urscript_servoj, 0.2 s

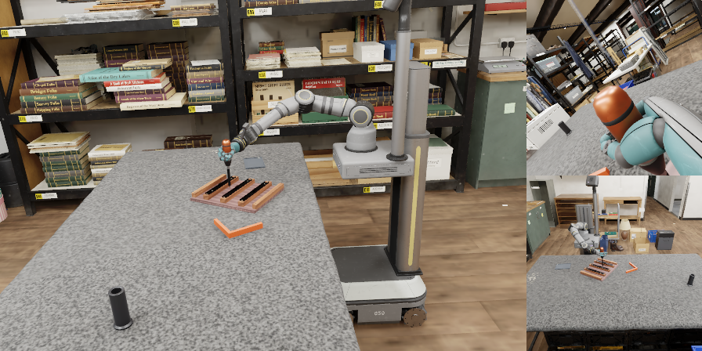R joints 17 73 56 66 54 25 -34, 642 308 189, -15 97 -19, 99 14 -5, 0, tips 13 33 102, 17 38 104, 4 34 101. Torso joints 496. Base. Camera 463 1945 743, 2 -93 -36, -100 0 -6
servoj([0.3014, 1.2745, 0.9789, 1.1526, 0.9471, 0.4384, -0.5892])
rq_move(255)
set_thumb([0.013, 0.033, 0.102])
set_index([0.017, 0.038, 0.104])
set_middle([0.004, 0.034, 0.101])
set_torso([0.496])
set_base([0.000, 0.000, 0.0000])

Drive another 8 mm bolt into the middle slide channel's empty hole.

servoj([0.2913, 1.2783, 0.9808, 1.1497, 0.9480, 0.4282, -0.5932])
set_thumb([0.018, 0.052, 0.094])
set_index([0.015, 0.016, 0.090])
set_middle([0.004, 0.032, 0.100])
